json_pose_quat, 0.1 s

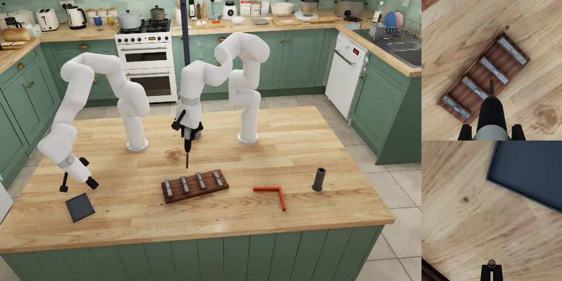R 482 -456 112, 1 45 -89, -61 -70 -36, 2. L 454 -5 338, 2 -12 -99, -55 -83 9, 34. Camera 1444 44 1028, -80 4 -60, 7 100 -3
{"right": {"position": [0.482, -0.456, 0.112], "rotation": [0.220, -0.921, 0.315, 0.069], "gripper": 0.002}, "left": {"position": [0.454, -0.005, 0.338], "rotation": [0.056, 0.957, -0.285, 0.026], "gripper": 0.034}}

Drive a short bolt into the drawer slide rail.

{"right": {"position": [0.469, -0.444, 0.111], "rotation": [0.269, -0.944, 0.183, 0.048], "gripper": 0.000}, "left": {"position": [0.454, -0.061, 0.342], "rotation": [0.064, 0.953, -0.293, 0.033], "gripper": 0.000}}
